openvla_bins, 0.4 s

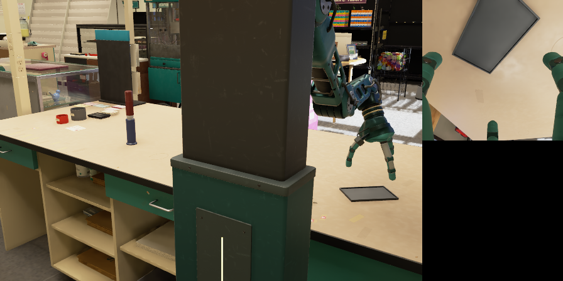R 517 70 1325, 19 88 43, -19 -40 90, 148, tips 0 -84 153, 72 42 153, -72 42 153. Base. Camera 543, -1 -96 -28

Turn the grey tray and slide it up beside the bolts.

128 138 131 128 128 128 255 128 128 128 128 128 128 128 128 128 128 128 128
